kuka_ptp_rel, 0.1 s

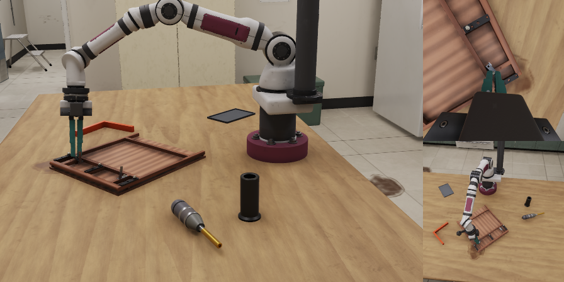R joints 7 64 58 -2 66 -132, 551 -13 797, 8 21 -97, 99 13 11, 5. Camera 360 1285 1254, -13 -94 -33, -99 14 -2

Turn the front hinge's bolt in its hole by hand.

GRIP(19.5)
